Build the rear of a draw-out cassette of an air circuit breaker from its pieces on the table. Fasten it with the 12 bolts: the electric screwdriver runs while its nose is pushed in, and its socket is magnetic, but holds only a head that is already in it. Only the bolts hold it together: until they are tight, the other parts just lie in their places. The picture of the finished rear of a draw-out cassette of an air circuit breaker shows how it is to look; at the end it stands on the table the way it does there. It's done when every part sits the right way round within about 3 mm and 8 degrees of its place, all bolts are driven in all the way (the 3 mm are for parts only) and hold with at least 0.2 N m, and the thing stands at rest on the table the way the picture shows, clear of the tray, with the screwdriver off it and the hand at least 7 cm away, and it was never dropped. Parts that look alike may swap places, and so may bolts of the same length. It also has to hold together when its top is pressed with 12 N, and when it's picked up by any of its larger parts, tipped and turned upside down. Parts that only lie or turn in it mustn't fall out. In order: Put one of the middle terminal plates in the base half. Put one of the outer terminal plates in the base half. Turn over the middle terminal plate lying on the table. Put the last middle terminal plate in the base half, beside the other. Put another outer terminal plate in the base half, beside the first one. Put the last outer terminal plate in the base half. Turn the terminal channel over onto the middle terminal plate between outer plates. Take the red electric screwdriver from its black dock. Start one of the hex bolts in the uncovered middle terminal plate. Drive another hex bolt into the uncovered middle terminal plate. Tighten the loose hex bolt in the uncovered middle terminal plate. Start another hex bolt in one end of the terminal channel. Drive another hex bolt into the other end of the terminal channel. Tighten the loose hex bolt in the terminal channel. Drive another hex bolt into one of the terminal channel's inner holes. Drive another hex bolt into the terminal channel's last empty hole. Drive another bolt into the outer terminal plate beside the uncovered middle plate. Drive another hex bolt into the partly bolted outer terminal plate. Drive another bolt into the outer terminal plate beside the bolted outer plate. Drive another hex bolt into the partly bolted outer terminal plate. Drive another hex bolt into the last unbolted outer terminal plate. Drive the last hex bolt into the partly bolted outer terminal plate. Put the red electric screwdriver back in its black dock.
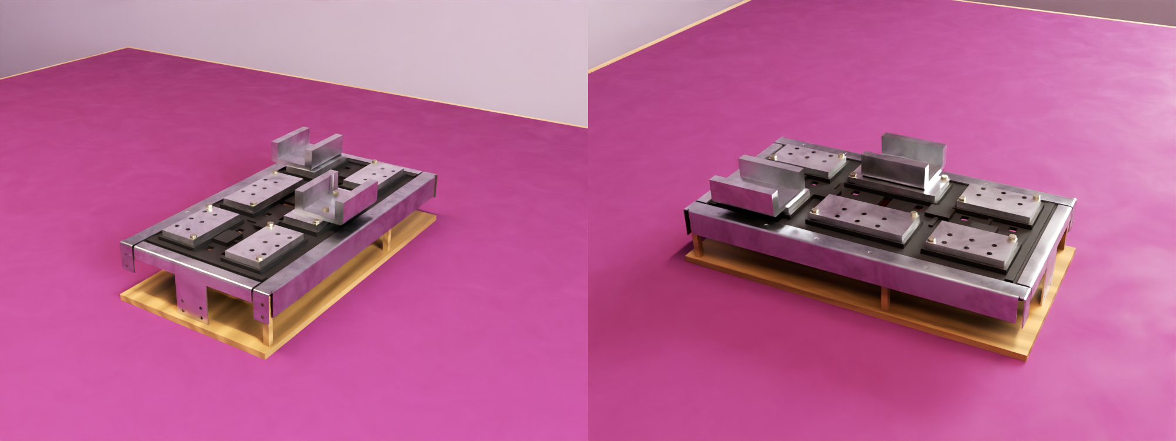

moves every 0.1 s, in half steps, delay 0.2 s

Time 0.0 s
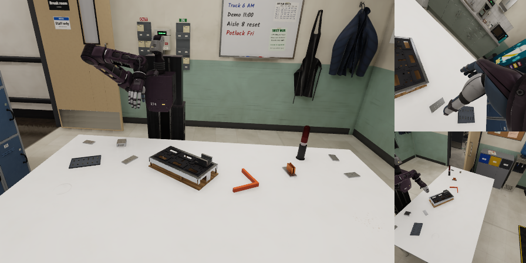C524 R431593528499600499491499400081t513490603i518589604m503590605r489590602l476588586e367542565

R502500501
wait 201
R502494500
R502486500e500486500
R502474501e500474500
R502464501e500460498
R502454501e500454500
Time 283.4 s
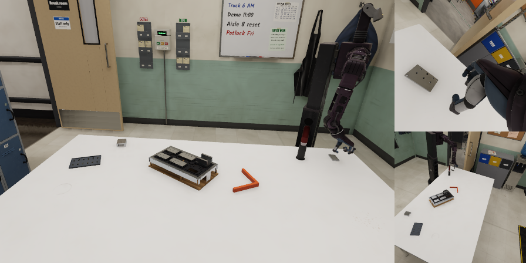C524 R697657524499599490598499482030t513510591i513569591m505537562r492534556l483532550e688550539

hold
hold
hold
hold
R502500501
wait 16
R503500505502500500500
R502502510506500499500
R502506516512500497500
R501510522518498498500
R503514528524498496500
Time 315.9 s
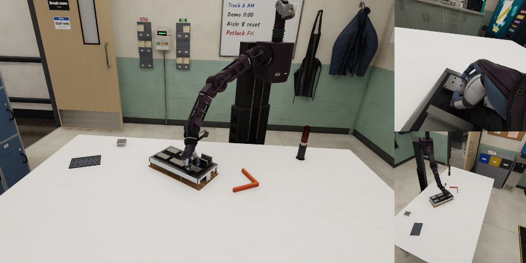C524 R499656480536588470439498421019t513517591i514561591m505538553r492536547l482535543e526572549

hold
R505502503
R504500501
R502502501
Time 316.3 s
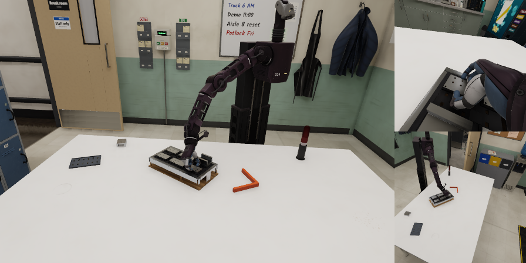C524 R499657481536588470439498421019t513517591i514561591m505538553r492536547l482535543e526572549

R502496501
hold
hold
Rt500508498
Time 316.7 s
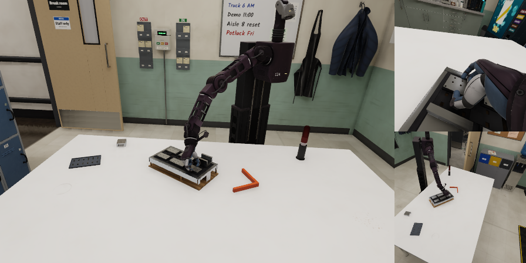C524 R499657480536588470439498421019t514517591i514561591m505538553r492536547l482535543e526573549

hold
hold
hold
hold
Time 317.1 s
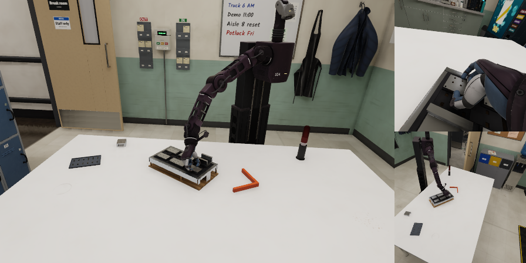C524 R499657480536588470439498421019t514517591i514561591m505538553r492536547l482535543e526572549

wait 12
R503494503
R503492503
hold
hold
hold
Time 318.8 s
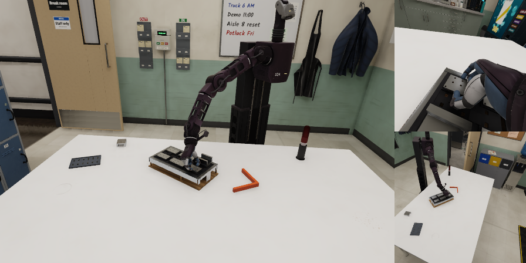C524 R498656480536588470439498421019t514517591i514561591m505538553r492536547l482535543e525571549

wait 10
R502496501t500508498
R502496501501500498500
R502496500
R502498500
R502500501
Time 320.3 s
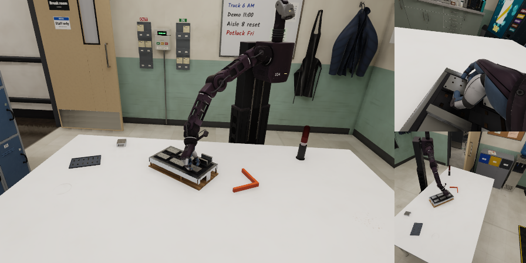C524 R498656480537588470439499421019t513517591i514561591m505538553r492536547l482535543e525571549

R503500503
R501500504
R502500501
R502500501500498500500
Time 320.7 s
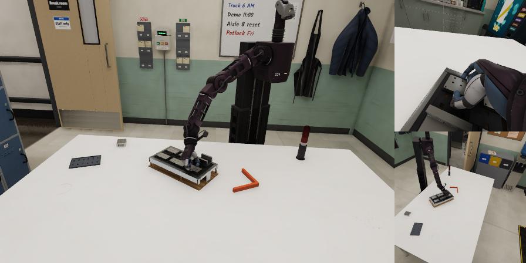C524 R498657480538588471439499421019t513517591i514561591m505538553r492536547l482535543e526573549

R504500501
R503500503
R503496503
hold
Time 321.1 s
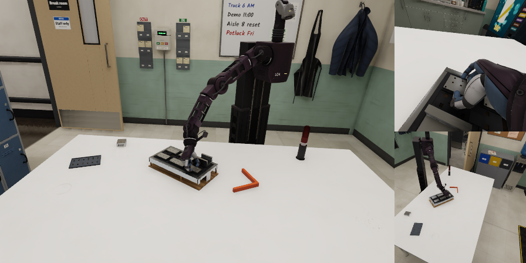C524 R498657480538588471440500420019t513517591i514561591m505538553r492536547l482535543e527574549

hold
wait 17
R503494503
R503492503
R502490501
